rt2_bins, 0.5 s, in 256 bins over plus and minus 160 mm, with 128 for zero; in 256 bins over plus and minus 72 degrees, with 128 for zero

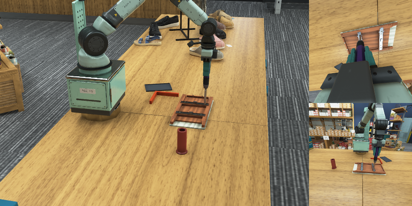R 504 139 202, -1 -1 -100, -2 -100 1, 27. Camera 688 -1697 901, -21 88 -43, 97 23 -1

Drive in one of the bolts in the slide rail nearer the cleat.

0 128 128 132 128 128 128 254
